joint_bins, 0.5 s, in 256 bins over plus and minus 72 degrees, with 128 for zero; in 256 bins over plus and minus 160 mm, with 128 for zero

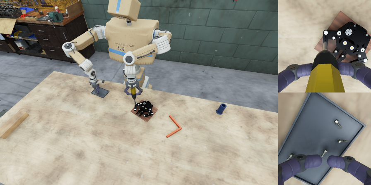R joints 84 32 -105 103 -72 -10 141, 360 -236 20, 1 0 -100, 94 33 1, 7, tips 0 -12 130, 0 11 130. L joints 112 9 -115 84 -72 22 89, 434 145 169, 0 1 -100, -26 97 1, 28, tips 0 23 130, 0 -21 130. Torso joints 476. Base. Camera 1049 408 916, -64 -23 -73, -29 96 -5

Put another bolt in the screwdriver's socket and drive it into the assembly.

128 128 128 128 128 128 128 14 128 128 128 128 128 128 127 129 129 131 128 126 130 26 128 128 128 128 128 128 128 128 128 128
